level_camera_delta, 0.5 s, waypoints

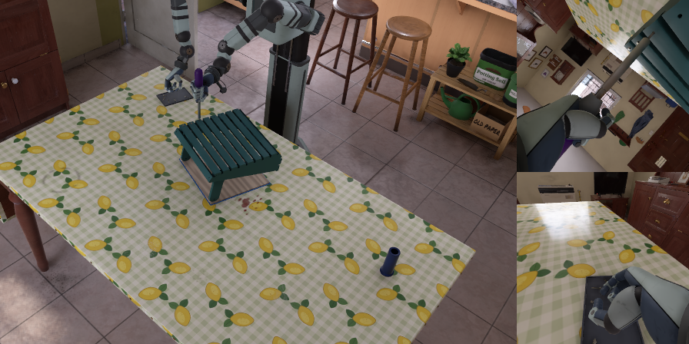R -291 1407 2003, 27 74 -61, -96 27 -10, 3, tips 15 28 90, 15 51 92, 6 36 62, -8 34 55. L -137 1134 1578, 15 9 -98, 99 -8 14, 0, tips 29 -52 87, 17 -30 59, 4 -29 58, -8 -26 55. Base. Camera 1449, 5 69 73, 100 -7 0

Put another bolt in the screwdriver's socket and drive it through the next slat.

R500500500500500500499t500500500i500500500m500500500r500500500 L500503498501500500500t499498499i502492489m501491491r499491488 B500500500
